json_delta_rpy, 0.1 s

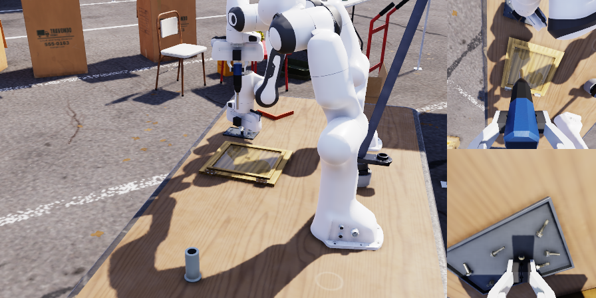R 520 -303 16, 1 0 -100, -84 55 -1, 2. L 498 -98 374, -1 0 -100, -98 -17 1, 32. Camera 34 1705 901, 25 -87 -43, -96 -28 0

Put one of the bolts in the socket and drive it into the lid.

{"right": {"position": {"x": -0.1, "y": -0.5, "z": 3.5}, "grip": 0.00}, "left": {"grip": 0.00}}
